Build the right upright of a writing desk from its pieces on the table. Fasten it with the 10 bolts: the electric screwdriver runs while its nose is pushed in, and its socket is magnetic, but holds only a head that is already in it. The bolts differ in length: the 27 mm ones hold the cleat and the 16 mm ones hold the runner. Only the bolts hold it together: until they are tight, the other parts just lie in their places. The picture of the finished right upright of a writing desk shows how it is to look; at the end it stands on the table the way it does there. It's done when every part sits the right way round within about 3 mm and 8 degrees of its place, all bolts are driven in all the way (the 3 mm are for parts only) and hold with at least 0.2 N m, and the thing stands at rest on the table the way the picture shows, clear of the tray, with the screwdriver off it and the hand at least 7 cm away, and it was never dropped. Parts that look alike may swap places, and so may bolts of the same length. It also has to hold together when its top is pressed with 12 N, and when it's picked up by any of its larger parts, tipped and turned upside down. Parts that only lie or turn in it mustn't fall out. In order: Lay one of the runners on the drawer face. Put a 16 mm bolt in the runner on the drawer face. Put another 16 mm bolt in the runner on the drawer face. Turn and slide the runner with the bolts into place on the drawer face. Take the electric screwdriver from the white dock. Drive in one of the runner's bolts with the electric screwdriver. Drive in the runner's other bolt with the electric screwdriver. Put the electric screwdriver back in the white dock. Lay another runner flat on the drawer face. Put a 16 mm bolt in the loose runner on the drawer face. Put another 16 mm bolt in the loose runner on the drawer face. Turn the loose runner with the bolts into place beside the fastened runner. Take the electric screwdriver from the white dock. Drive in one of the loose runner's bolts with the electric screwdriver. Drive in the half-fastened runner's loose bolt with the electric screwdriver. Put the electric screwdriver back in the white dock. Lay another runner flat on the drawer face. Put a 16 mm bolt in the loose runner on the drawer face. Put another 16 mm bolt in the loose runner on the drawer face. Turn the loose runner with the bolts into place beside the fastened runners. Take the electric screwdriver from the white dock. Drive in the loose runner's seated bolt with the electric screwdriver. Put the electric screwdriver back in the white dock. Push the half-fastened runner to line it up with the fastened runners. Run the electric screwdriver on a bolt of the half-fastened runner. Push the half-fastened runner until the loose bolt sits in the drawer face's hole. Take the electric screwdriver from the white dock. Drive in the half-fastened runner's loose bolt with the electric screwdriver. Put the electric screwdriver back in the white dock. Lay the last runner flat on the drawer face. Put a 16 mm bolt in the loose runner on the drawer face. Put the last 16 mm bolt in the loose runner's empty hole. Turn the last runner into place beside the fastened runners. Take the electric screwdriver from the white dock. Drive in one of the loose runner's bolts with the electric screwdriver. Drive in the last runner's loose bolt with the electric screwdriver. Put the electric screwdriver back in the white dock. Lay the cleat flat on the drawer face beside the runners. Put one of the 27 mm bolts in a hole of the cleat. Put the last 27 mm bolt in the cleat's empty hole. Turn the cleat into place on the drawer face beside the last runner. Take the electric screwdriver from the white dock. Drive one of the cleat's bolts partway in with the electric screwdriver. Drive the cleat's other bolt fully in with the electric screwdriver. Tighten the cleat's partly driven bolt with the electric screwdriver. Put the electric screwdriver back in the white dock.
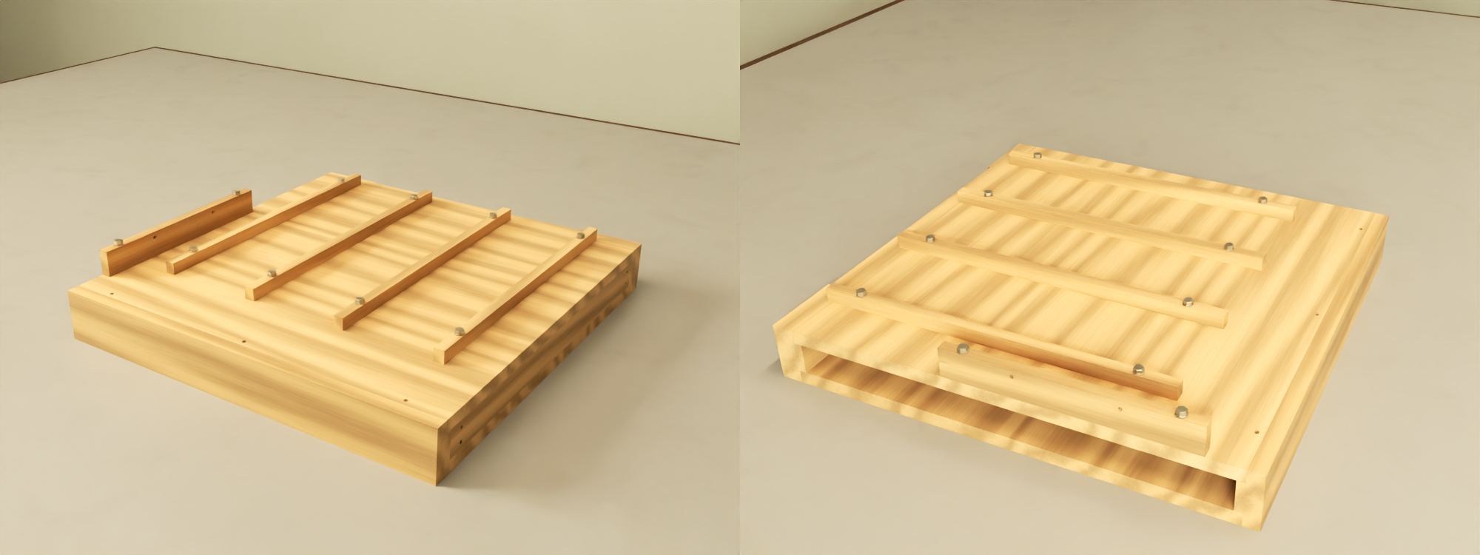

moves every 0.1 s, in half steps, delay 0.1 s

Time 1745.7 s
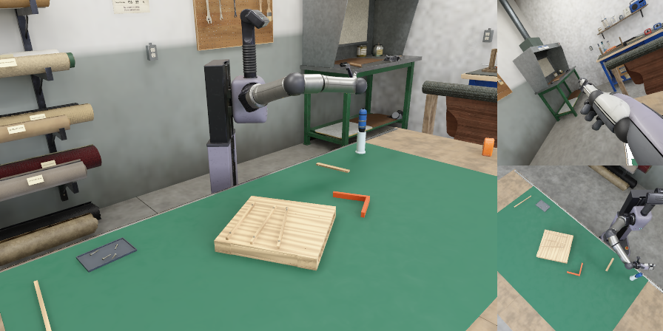C522 R608583710446523581584504555000t554580567i519567588m504571593r489565589e543568636

R432532478421482474500e463480484
R448530466418490470500e463482484
R465524455419498464500e463482484
R481514446421506460500e463484484
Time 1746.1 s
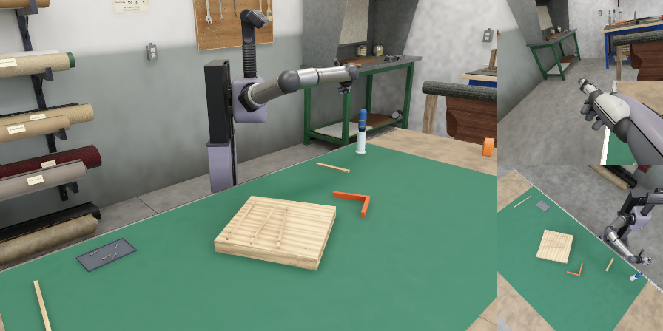C522 R597590707443559557578518560000t554580567i519567588m504571593r489565589e538565633

R497502442426514455500e463486486
R509490440432520454500e466490487
R515478441440522453500
R520468444448522454500e470492489
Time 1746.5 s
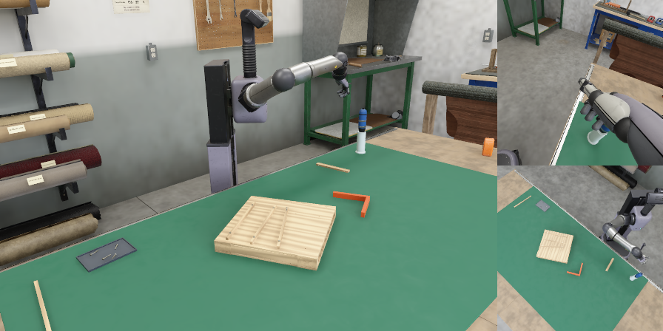C522 R595593697461588529586522547000t554580567i519567588m504571593r489565589e532562631

R520462450456522454500
R517460457465520459500e478500489
R515462465474518466500
R510468476481514473500
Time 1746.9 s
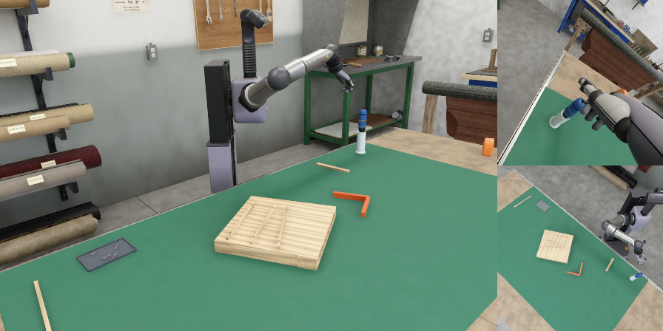C522 R599588688487599508594510531000t554580567i519567588m504571593r489565589e528561630

R508476485487510482500
hold
hold
hold
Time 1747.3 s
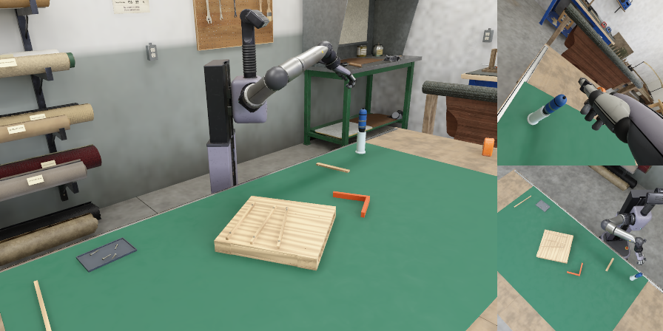C522 R601584684499600500597501525000t554580567i519567588m504571593r489565589e526561629

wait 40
Rt501499501i500501501
Rt508487508i499504507m500494498r500498499
Rt508462525i497512515m500480491r501490496
Rt489437535i494518514m500472481r502476485
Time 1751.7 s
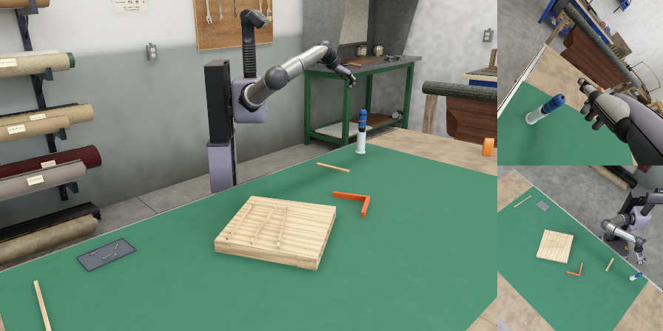C522 R601584684500600500597500524000t556578569i519569591m504569593r489565589e526560629

Rt455423529m501473477r502473473
Rt455444516i496505502m501486481r503480475
Rt465467501i498503499r502491481
Rt486486497m500498494r500497492
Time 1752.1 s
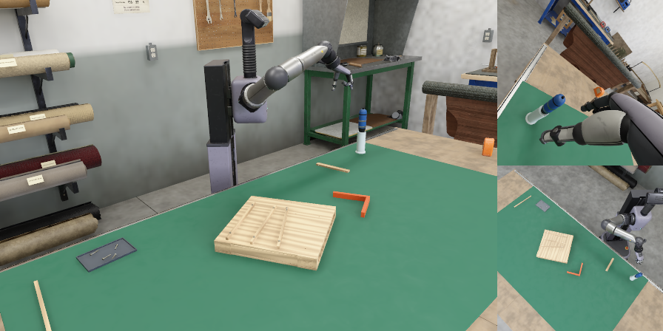C522 R601584684500600500597500524047t528503606i513587604m505539570r491537565e526560629

Rt493494498m500498496r500499495
E499500
Rr500500499 E488499
E465497
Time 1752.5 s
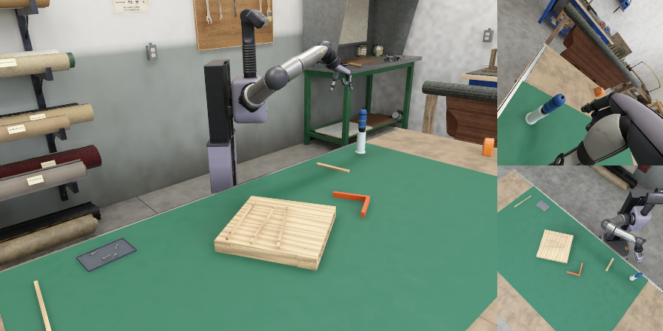C522 R601584684500600500597500524059t513490603i512587604m505536563r491534556e526560629

E434495
E402493
E375492
E356491
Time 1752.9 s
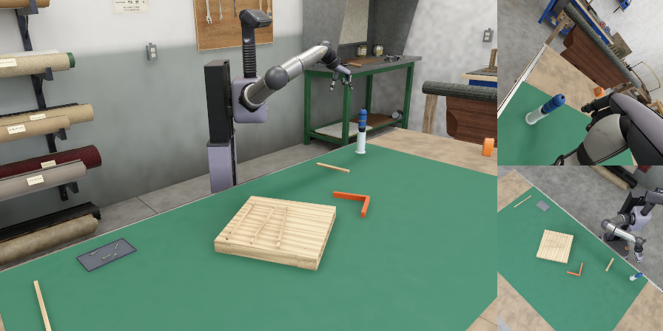C522 R601584684500600500597500524059t513490603i512587604m505536563r491534556e526560629

E347490
E348490
E360490
E381492
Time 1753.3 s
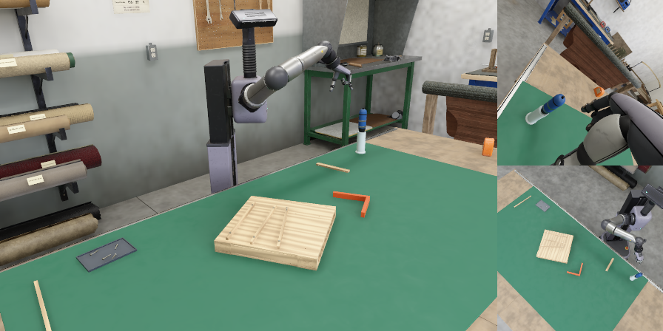C522 R601584684500600500597500524059t513490603i512587604m505536563r491534556e526560629

E411494
E446496
hold
hold
